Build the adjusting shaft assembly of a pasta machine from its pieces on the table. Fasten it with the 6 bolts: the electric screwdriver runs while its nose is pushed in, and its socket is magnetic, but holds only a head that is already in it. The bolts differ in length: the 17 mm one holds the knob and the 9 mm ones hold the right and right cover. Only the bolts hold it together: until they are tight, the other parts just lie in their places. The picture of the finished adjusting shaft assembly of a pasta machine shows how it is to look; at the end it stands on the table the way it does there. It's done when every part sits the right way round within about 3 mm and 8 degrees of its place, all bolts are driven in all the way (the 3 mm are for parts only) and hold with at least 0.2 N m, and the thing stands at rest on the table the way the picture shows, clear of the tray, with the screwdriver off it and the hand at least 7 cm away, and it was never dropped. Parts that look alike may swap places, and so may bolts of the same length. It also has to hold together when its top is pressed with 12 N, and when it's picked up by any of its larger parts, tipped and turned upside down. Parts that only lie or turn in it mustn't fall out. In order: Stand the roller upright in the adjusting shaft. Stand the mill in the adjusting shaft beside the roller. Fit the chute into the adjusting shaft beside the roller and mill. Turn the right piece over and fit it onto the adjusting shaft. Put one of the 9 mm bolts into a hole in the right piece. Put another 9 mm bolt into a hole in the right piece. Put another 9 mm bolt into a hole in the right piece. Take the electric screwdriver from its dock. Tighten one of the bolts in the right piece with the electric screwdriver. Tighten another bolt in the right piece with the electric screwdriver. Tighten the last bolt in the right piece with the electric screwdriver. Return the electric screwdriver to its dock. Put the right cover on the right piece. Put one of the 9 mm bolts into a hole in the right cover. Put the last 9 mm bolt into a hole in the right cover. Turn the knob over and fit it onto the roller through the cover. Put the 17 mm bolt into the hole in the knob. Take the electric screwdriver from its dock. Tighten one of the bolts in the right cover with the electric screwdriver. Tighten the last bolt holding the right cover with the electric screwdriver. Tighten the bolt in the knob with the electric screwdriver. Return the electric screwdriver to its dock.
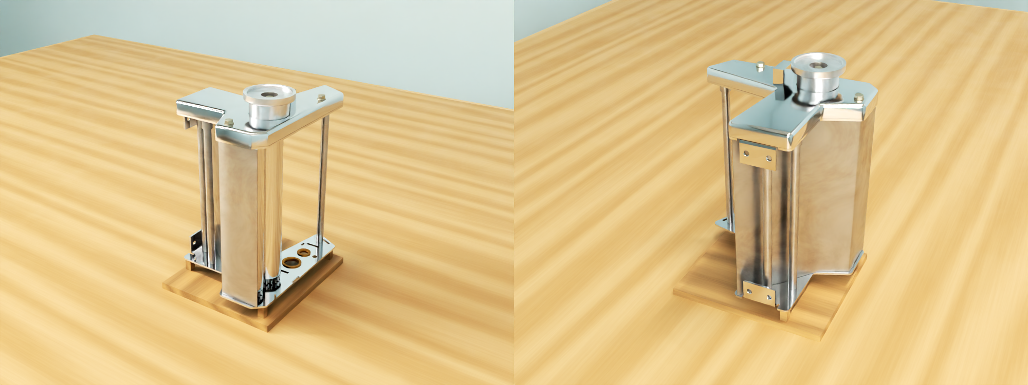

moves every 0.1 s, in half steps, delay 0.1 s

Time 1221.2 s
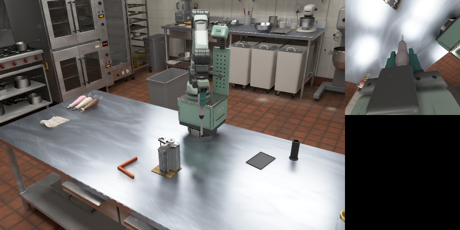C525 R527644587500600500487500599035e535553662

R398498513
R399496516
R400496514
R397498510
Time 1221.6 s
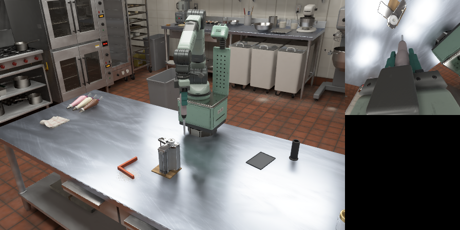C525 R505643590500600500488500599035e530553662

R404502507
R417506503
R436508500
R456508500
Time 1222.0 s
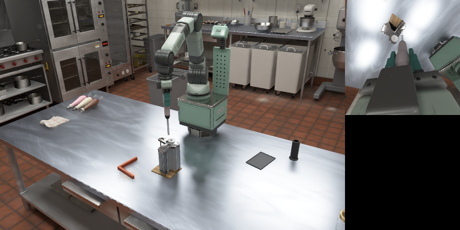C525 R485645591500600500488500599035e523555657

R477510500
R491506499
hold
hold
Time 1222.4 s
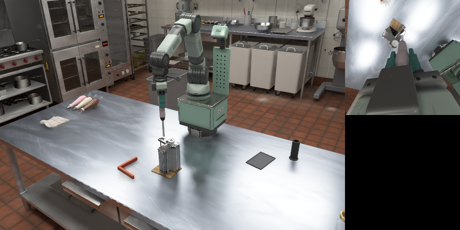C525 R481646591499600500488500599035e521557655

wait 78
R500500500
R503502499
R504502500
R506502501
R506504501
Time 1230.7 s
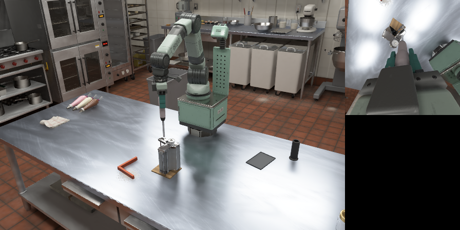C525 R481647591499600500488500599035e521557655

R504504500
R503502499
hold
hold
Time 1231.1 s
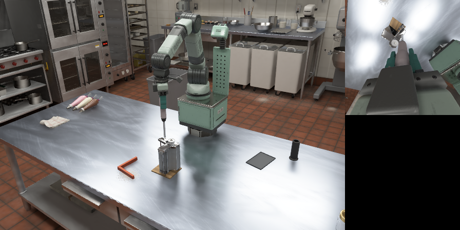C525 R482648591499600500488500599035e521557655

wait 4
R502502501
R502504501
R501504498
R501504498
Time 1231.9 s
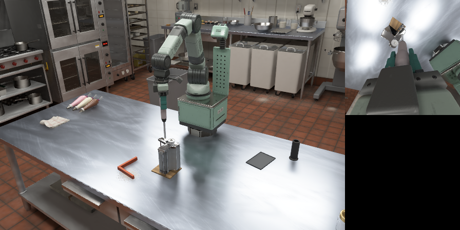C525 R482649591499600500488500599035e521557655

R500504500
R500498500
hold
hold
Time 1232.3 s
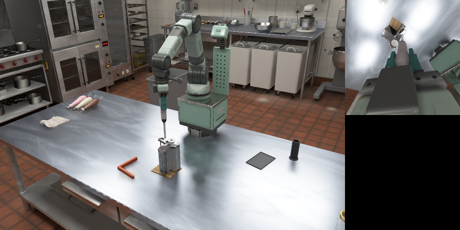C525 R482649591499600500488500599035e521557655

hold
hold
hold
hold
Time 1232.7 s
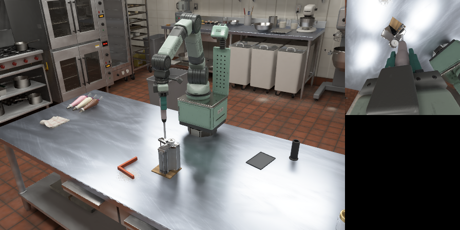C525 R482649591499600500488500599035e521557655

R500504500
R500510500
R500514500
R500512500
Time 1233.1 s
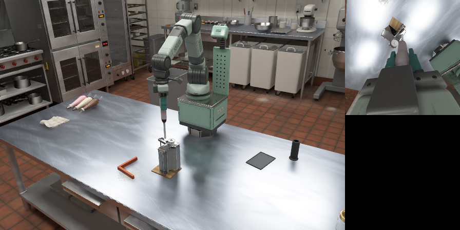C525 R482650591499600500488500599035e521557654

hold
R500508500
R500510500
hold
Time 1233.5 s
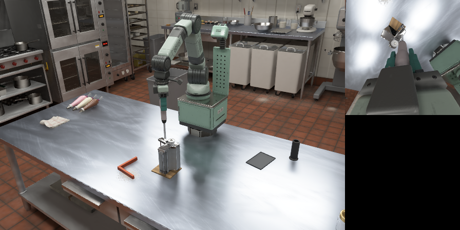C525 R482650591499600500488500599035e521557654

hold
hold
hold
hold
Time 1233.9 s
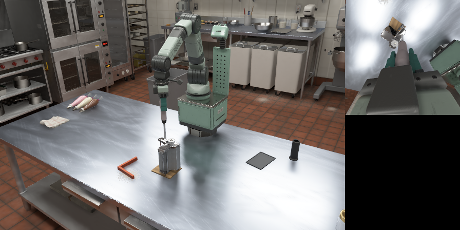C525 R482651591499600500488500599035e521557654

hold
R502508501
hold
R500508500
